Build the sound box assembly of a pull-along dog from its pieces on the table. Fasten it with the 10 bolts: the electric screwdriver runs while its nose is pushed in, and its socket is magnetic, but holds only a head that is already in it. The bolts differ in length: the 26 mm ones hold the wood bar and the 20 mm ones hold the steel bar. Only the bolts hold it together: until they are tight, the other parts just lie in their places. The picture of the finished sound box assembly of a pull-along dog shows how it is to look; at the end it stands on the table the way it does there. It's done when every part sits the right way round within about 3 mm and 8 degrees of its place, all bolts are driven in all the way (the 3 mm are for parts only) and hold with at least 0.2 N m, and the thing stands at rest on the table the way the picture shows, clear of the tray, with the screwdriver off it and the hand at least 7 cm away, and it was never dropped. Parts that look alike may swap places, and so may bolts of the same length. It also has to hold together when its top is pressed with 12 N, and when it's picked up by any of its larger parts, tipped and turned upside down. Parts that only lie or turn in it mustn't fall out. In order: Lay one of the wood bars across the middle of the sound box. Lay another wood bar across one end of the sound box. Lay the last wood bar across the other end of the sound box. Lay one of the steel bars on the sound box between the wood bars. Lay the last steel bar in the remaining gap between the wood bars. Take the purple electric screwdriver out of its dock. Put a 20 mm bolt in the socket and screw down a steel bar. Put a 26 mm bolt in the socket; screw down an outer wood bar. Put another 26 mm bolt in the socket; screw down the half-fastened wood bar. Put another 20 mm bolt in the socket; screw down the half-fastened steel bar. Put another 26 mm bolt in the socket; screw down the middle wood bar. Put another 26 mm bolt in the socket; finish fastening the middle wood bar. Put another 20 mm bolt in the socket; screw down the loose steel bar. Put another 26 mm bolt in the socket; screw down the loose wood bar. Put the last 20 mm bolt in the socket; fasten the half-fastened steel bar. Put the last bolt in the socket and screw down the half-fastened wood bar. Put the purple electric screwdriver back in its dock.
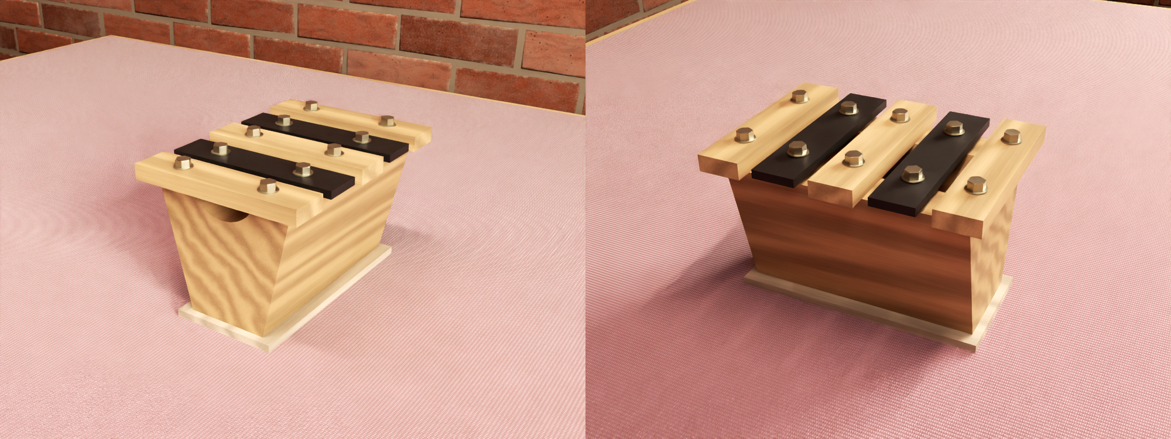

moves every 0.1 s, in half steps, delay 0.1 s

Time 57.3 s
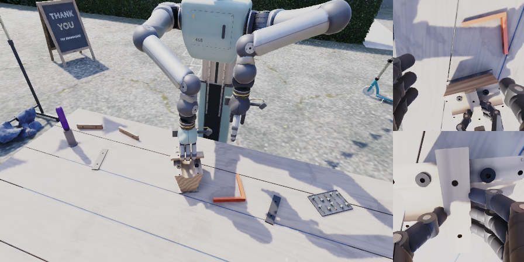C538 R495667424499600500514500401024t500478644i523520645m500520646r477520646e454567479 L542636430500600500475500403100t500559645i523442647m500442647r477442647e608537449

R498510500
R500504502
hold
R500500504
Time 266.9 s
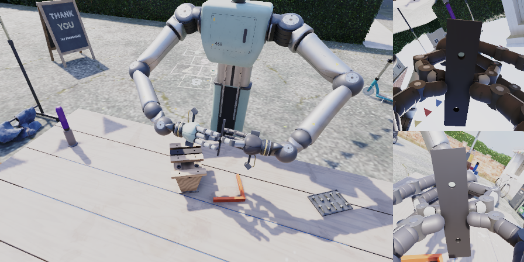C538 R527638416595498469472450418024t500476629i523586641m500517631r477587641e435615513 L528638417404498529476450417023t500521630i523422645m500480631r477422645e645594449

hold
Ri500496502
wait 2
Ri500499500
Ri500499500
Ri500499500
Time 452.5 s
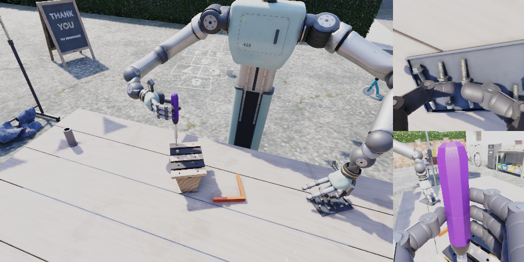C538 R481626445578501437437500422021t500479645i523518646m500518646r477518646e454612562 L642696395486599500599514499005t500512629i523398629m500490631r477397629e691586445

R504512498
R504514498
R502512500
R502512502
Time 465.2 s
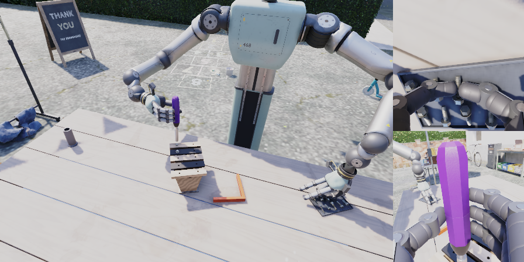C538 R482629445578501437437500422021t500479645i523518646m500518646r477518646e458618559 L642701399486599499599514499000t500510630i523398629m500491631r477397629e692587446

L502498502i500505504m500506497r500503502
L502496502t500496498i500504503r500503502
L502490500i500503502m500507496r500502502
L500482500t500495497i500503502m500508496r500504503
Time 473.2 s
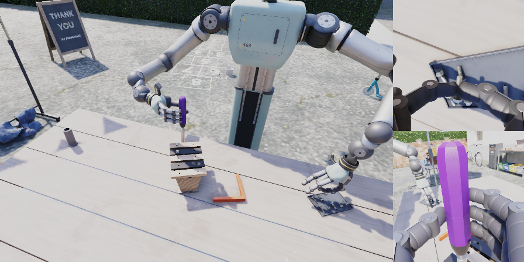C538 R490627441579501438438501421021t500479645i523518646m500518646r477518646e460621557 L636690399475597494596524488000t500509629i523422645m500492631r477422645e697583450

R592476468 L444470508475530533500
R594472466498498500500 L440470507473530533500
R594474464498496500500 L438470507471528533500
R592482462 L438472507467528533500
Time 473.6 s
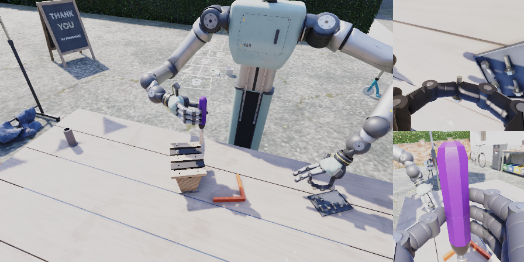C538 R510622433580501440440500420021t500479645i523518646m500518646r477518646e467628551 L622684400451586485583541462000t500509629i523422645m500492631r477422645e702581455

R590490460500498500500 L438476507465526532500
R592494460500496500500 L438474507463524530500
R594496458 L438472509463522530500e498514502
R596494458500498500500 L435472511461520530500
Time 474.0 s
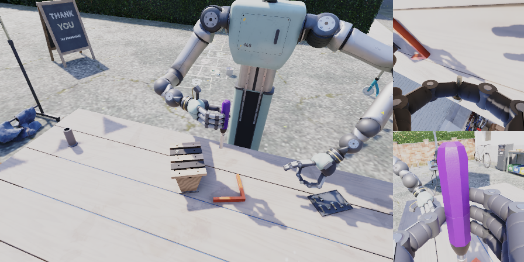C538 R530620423582501443443500418021t500479645i523518646m500518646r477518646e474634540 L608678401430567476563544436000t500509629i523422645m500493631r477422645e704582459

R598492458500496500500 L434474509459518528500
R598490462 L436478509457516528500
R596486466498496500500 L436478507457512528500
R592486468 L436476507455510526500
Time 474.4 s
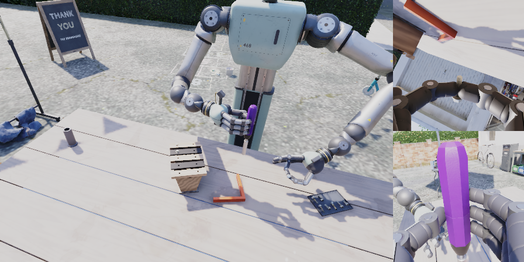C538 R552619414583501445445500417021t500479645i523518646m500518646r477518646e483638527 L594673402414542470545533417000t500509629i523422645m500493631r477422645e702588458

R583490470500498500500 L434476507455508524500
R569496475500498500500 L436478507457506524500
R549502480500498500500 L442480507461504522500
R531508487 L452482508467502519500
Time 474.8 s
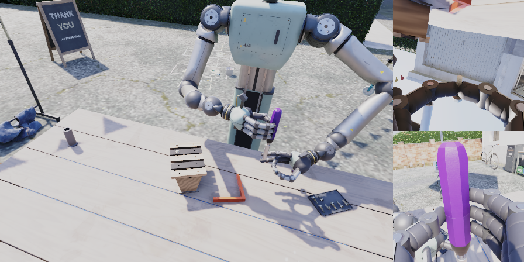C538 R569618407585501447447500415021t500479645i523518646m500518646r477518646e493639516 L580667403407515466536511407000t500509629i523422645m500493631r477422645e695600457

R514510493 L466488506477500513500
R506508498 L478494505486500507500m500528475
R500502502 L488498503494500504500
hold
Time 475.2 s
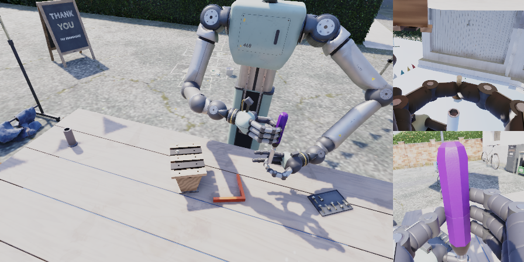C538 R572620405585501447447500415021t500479645i523518646m500518646r477518646e496639514 L573665404406502465535500406000t500508629i523422645m500493631r477422645e689609457

hold
L498498502
hold
hold
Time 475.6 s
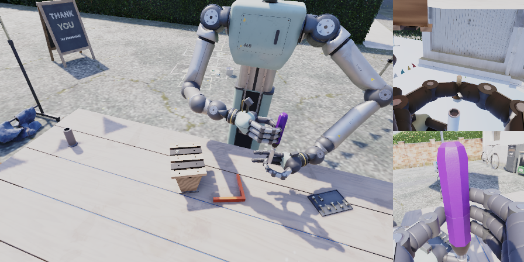C538 R572620405585501447447500415021t500479645i523518646m500518646r477518646e496639514 L573665404406502465535500406000t500508629i523422645m500493631r477422645e688609457

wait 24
Lm500528474
hold
hold
hold
hold
hold
Rt500531484
hold
hold
hold
hold
hold
hold
R498498502500498500500
R498504500500492500500
R496508498500486500500
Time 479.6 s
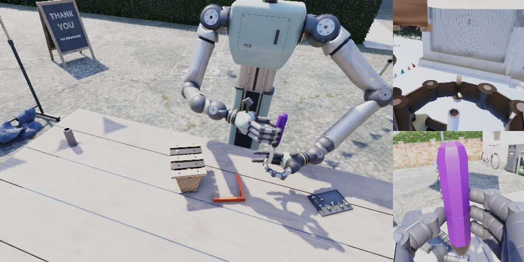C538 R572620405585501447447500415021t500479645i523518646m500518646r477518646e496639514 L573665404406502465535500406000t500508629i523422645m500493631r477422645e688609457

R494508496500484500500
R494510496500484500500
R496510500500482500500 L500496504
R498508502500484500500
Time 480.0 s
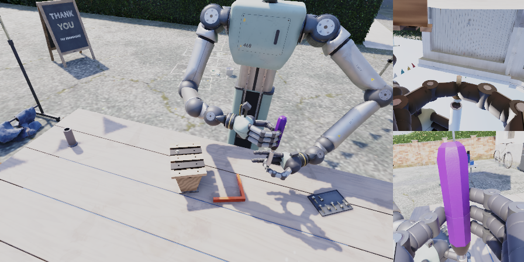C538 R572623404590501457457500410021t500479645i523518646m500518646r477518646e493635507 L573666403406502465535500406000t500508629i523422645m500493631r477422645e688609457

R498504502
Lt500483487
R500498504
R500498504
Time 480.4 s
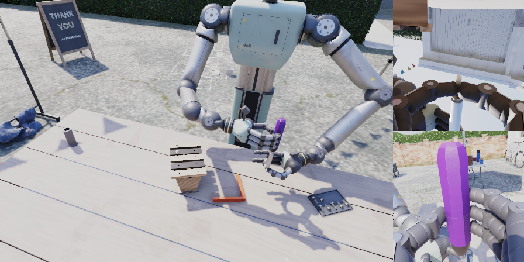C538 R572625404593501463463500407021t500479645i523518646m500518646r477518646e492633503 L573665404406502465535500406000t500508629i523422645m500493631r477422645e688609457

R500500504 L498498502
R500500504
R498500504
R496498504498498500500
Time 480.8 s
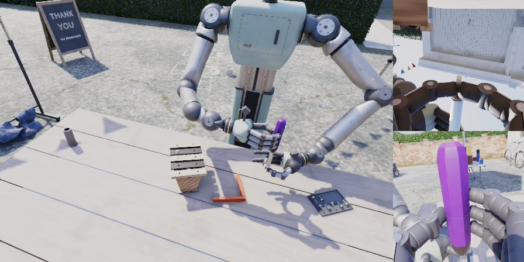C538 R572625404593501463463500407021t500479645i523518646m500518646r477518646e492633504 L573665404406502465535500406000t500508629i523422645m500493631r477422645e688609457

R496500502498492500500
R498500498500490500500
R500500500500500500500
R502500504500512500500r500483493
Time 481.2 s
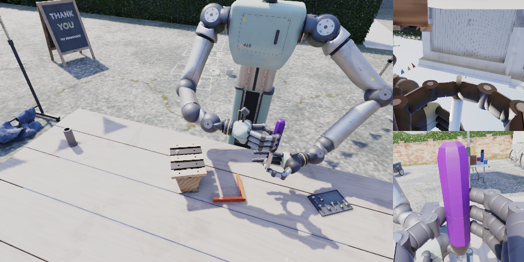C538 R571626404595501468468500405021t500479645i523518646m500518646r477517646e491631501 L573665404406502465535500406000t500508629i523422645m500493631r477422645e688609457

R502500508500516500500
R500498508500512500500
R498498504500500500500 L498496502498500500500
R496500500500492500500 L498496500
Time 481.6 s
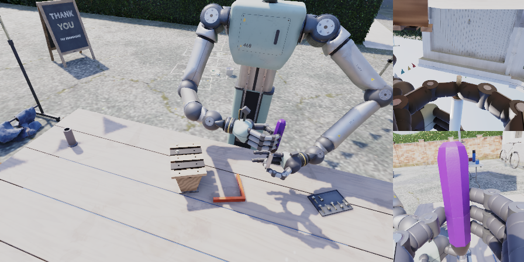C538 R572626404591501459459500409021t500479645i523518646m500518646r477518646e493635506 L573665404406502465535500406000t500508629i523422645m500493631r477422645e688609457

R496500500500492500500
hold
hold
hold
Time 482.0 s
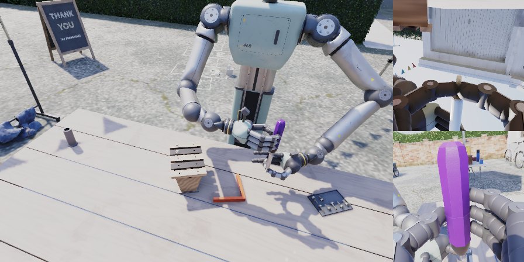C538 R571626404593501463463500407021t500479645i523518646m500518646r477518646e492633503 L573666403406501465535500406000t500508629i523422645m500493631r477422645e688609457

hold
hold
Re512502497
hold
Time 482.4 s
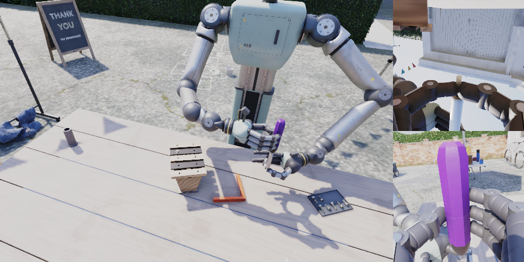C538 R571626404593501463463500407021t500479645i523518646m500518646r477518646e492633504 L573665404406501465535500406000t500508629i523422645m500493631r477422645e688609457

Lm500528473
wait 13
Ri500483494
hold
hold
hold
hold
hold
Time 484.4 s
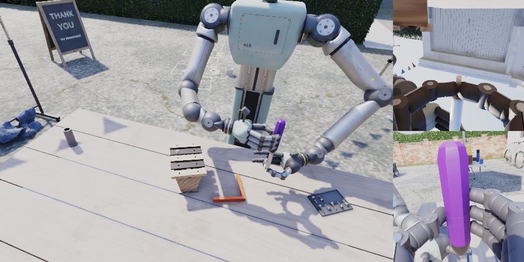C538 R572626404593501463463500407021t500479645i523518646m500518646r477518646e493633504 L573665404406501465535500406000t500508629i523422645m500493631r477422645e688609457

hold
hold
Lm500529473
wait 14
Lm500529472
hold
hold
hold
hold
hold
Lt500484488
hold
hold
hold
hold
hold
hold
Lt500491495m500517488
Lt500499500m500501500
Lt500501500m500499500
hold
Lt500502499m500499499
Lt500502500m500498500
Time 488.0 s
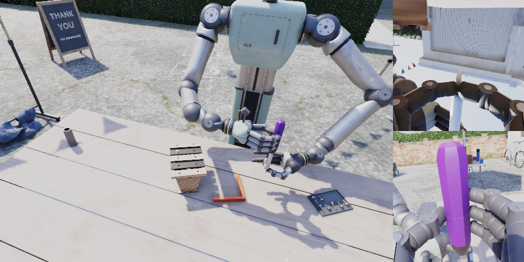C538 R571626404593501463463500407021t500479645i523518646m500518646r477518646e493633504 L573665403406501465535499406000t500509629i523422645m500492631r477422645e688609457

Lt500505500i500498499m500495500r500498499
Lt500507500i500487493m500493500r500487493
Li500486492r500484491
Li500486492r500484490
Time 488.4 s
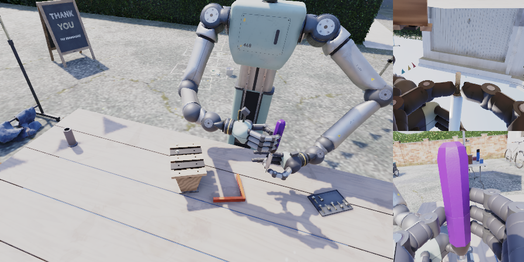C538 R571626404593501463463500407021t500479645i523518646m500518646r477518646e493633504 L573665404406501465535500406008t500513629i523418643m500488631r477418643e688609457

Li500487491r500488491
Li500490492r500491493
Lr500494495
Li500496497
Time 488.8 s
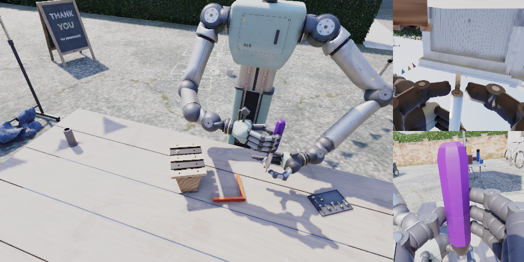C538 R571626404593501463463500407021t500479645i523518646m500518646r477518646e493633504 L573665404406501465535500406015t500516629i523401632m500484631r477401632e688609457

hold
L502498504r500498498
L506498506
L514498507
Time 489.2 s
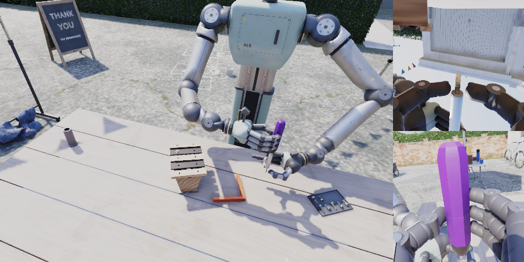C538 R571626404593501463463500407021t500479645i523518646m500518646r477518646e493633504 L573665404406501465535500406015t500517629i523398630m500484631r477399631e688609457

R492496508 L524498509504500498500e512484499
R481496515500502500500 L536500510510500496500
R461496528500506500500 L546506506522498493500t500497500m500504499r500498498
R438492541498508500500 L554516502539494488500t500498499m500504498
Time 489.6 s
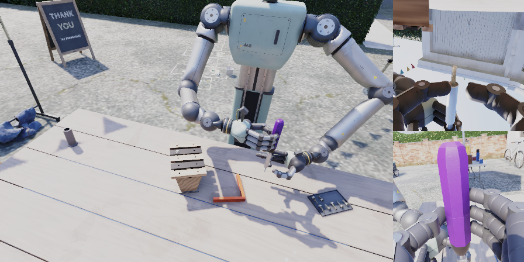C538 R570626405593502463463500407021t500479645i523518646m500518646r477518646e492634505 L579665405406504465535503406015t500517629i523397629m500484631r477399631e691606458

R420490552498510500500 L558520497551492482500t500492496i500504503m500513493r500501500
R409492558500510498500 L562522491559488479500t500487492i500506505m500521486r500503502
R407496558500510498500 L565524489563482477500t500485491i500506505m500522485r500505504
R403500556500510500500 L567526489567478475500t500489494i500506505m500514492r500505504
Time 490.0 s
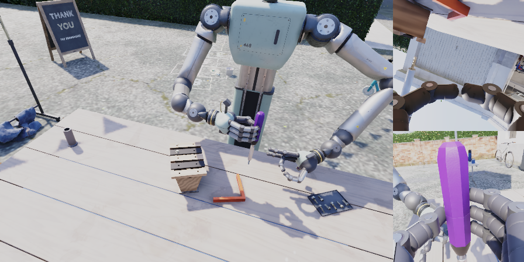C538 R554625415590501456456500410021t500479645i523518646m500518646r477518646e485637520 L591671404411528465543531415000t500510626i523401632m500496625r477403634e700595460

R405500558500510500500 L565528489565474473500t500503503i500495496m500493505r500496497
R405500562498512500500 L565526487563468471500t500504504r500494495
R405498564498512498500 L565524487559462471500m500494504r500495496
R405496562500512498500 L564526491555460470500r500496497
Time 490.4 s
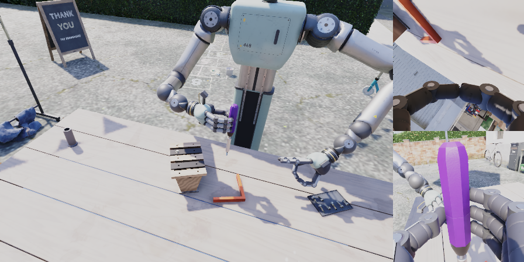C538 R533625427586502448448499414021t500479644i523518646m500518646r477518646e476635538 L606678401426560470566555448000t500510627i523400631m500493629r477405635e704584460

R403496560500512500500 L564530491553456468500r500496496
R403496556500510500500i500483493 L562530491549452468500
R414496550500510500500 L560528491544450466500r500495496e474504465
R426500545498508498500 L561526487540448466500
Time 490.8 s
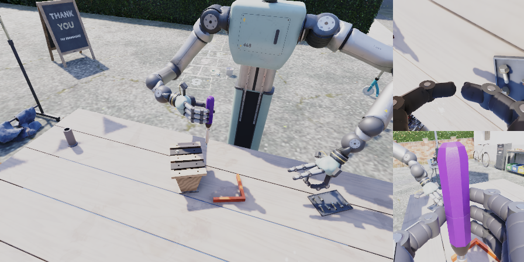C538 R512625440581502441441499419021t500479644i523518646m500518646r477518646e470631556 L621685399451584478587549495005t500512629i523398629m500490630r477402633e703582457

R446506536498506498500 L555526488533450467500
R469510521 L546530492527456469500
R488510509500502500500 L534530496521468477500
R494506504 L520526495513480485500
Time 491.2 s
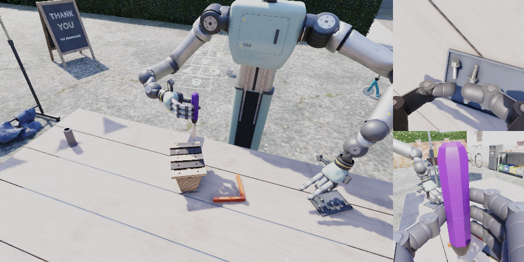C538 R500626447578501437437500422021t500479644i523518646m500518646r477518646e468627564 L634691396479597489590524538005t500512629i523398629m500490630r477397629e696585450

L510520498506490490500
L504510502502496496500
hold
R502498502 L500500502
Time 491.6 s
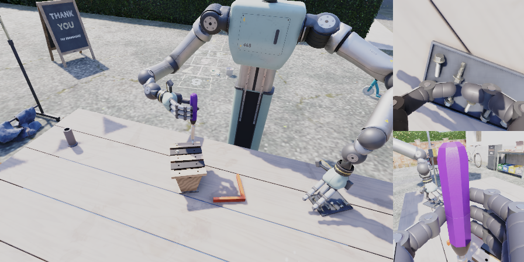C538 R499627447577501437437499423021t500479644i523518646m500518646r477518646e468627565 L637695395487599493587514548005t500512629i523398629m500490630r477397629e692588446

hold
hold
R500498502
hold
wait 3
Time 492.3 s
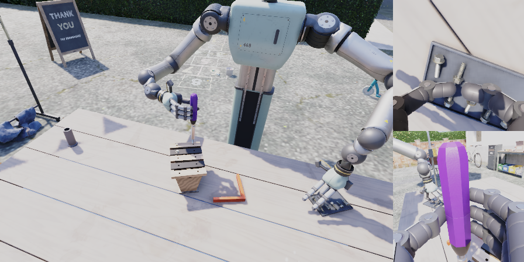C538 R499627447577501437437499423021t500479644i523518646m500518646r477518646e468627565 L637696395487599493587514548005t500512629i523398629m500490630r477397629e692588446

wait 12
R502502502
R504506502
R504508502
R502508502
R502510504
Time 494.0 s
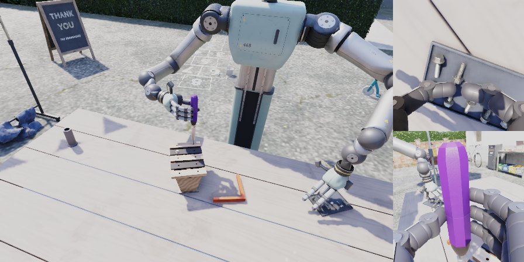C538 R500629447577501437437500423021t500479644i523518646m500518646r477518646e469627565 L637696395487599493587514548005t500512629i523398629m500490630r477397629e692588446

R500512504
R500514502
R500514502
R500514502
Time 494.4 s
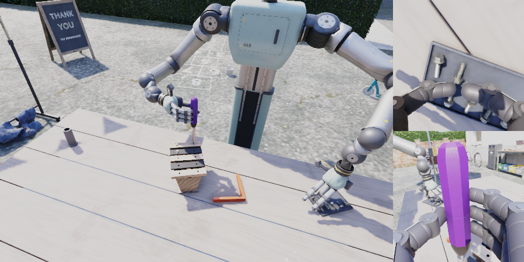C538 R500632447577501437437500423021t500479644i523518646m500518646r477518646e469627565 L637696395487599493587514548005t500512629i523398629m500490630r477397629e692588446

R502516502
R502514502
R502514504r500483494
hold
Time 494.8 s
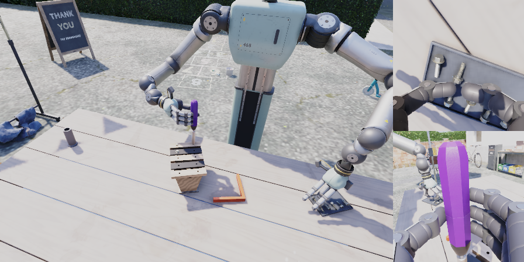C538 R500635447577500437437499423021t500479644i523518646m500518646r477518646e469628564 L637696395487599493587514548005t500512629i523398629m500490630r477397629e692588446

hold
R498506502
R498508502
hold
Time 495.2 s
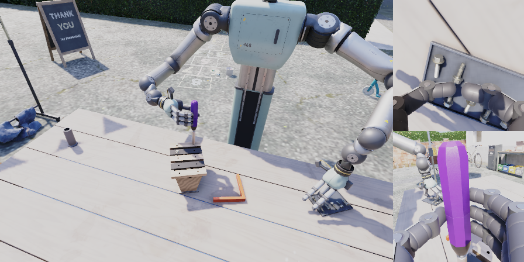C538 R500635447578500437437499423021t500479644i523518646m500518646r477518646e469628564 L637696395487599493587514548005t500512629i523398629m500490630r477397629e692588446

R500508502
R502506502
R502506504
R500508504
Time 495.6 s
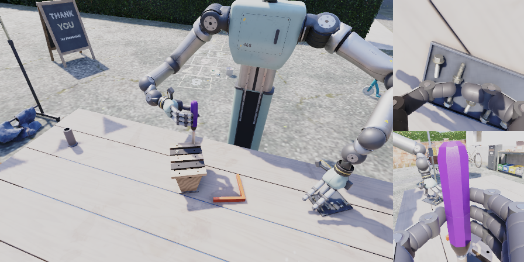C538 R500635447578500437437499422021t500479644i523518646m500518646r477518646e469628564 L637696395487599493587514548005t500512629i523398629m500490630r477397629e692588446

hold
hold
hold
R500508502
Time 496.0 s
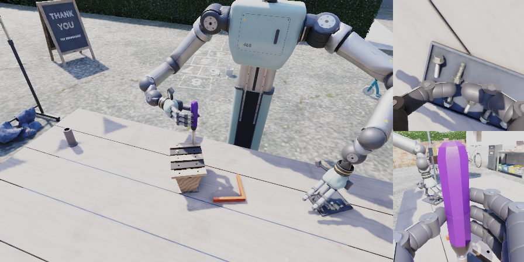C538 R500635447578500437437499422021t500479644i523518646m500518646r477518646e469628564 L637696395487599493587514548005t500512629i523398629m500490630r477397629e692588446

hold
hold
hold
R500508504
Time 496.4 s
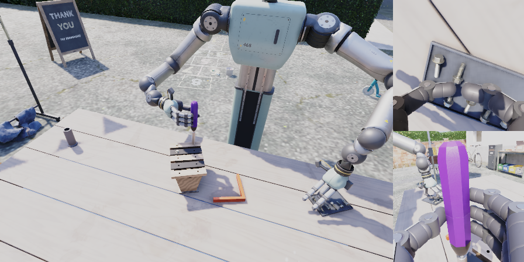C538 R500636447578500437437499422021t500479644i523518646m500518646r477518646e469628564 L637696395487599493587514548005t500512629i523398629m500490630r477397629e692588446

hold
hold
R500508502
hold
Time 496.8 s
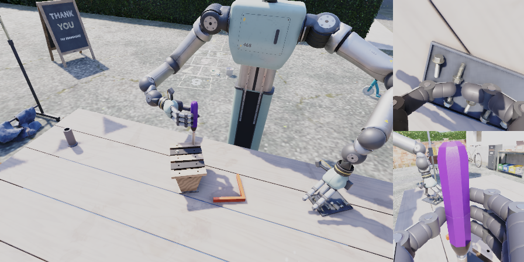C538 R500636447578500437437499422021t500479644i523518646m500518646r477518646e469628564 L637696395487599493587514548005t500512629i523398629m500490630r477397629e692588446

hold
R500508504
hold
hold
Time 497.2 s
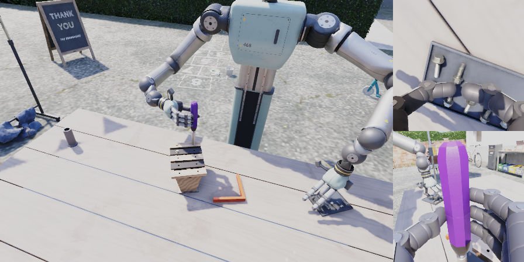C538 R500636447577500437437499423021t500479644i523518646m500518646r477518646e469628564 L637696395487599493587514548005t500512629i523398629m500490630r477397629e692588446

Rt500528486i500479491m500479491r500480491
R498508502t500528487
Ri500480492m500480492r500481492
hold
